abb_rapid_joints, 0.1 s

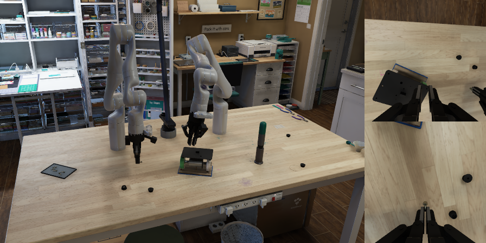R joints 12 24 8 121 -6 35 75, 408 -291 105, 0 0 -100, 97 -25 0, 3. L joints 58 42 42 74 -38 73 -12, 505 -46 210, 0 -18 -98, -2 -98 18, 13. Camera 1773 -578 891, -86 33 -39, 35 94 1
T_ROB_R: MoveAbsJ [12.0,23.7,7.8,121.2,-5.7,35.3,75.3], vmax, fine, tool0;
T_ROB_R: g_MoveTo 2.7;
T_ROB_L: MoveAbsJ [57.8,41.5,42.4,73.8,-37.9,72.7,-11.7], vmax, fine, tool0;
T_ROB_L: g_MoveTo 13.0;

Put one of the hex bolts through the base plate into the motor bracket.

T_ROB_R: MoveAbsJ [8.0,24.8,1.1,117.6,-7.7,37.1,86.1], vmax, fine, tool0;
T_ROB_R: g_MoveTo 0.0;
T_ROB_L: MoveAbsJ [52.3,38.3,36.0,82.9,-49.3,63.6,-1.5], vmax, fine, tool0;
